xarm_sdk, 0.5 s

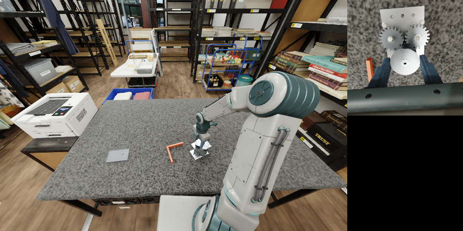R 462 3 140, 0 -1 -100, -89 -46 0, 49. Base. Camera 8 153 764, 75 2 -66, 3 -100 0
arm.set_servo_cartesian([462.4, 3.4, 139.7, 179.7, -0.6, -62.6])
arm.set_gripper_position(376)
base.move(0.0, 0.0, 0.0)

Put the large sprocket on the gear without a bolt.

arm.set_servo_cartesian([461.8, 3.1, 134.2, 179.7, -0.7, -62.6])
arm.set_gripper_position(299)
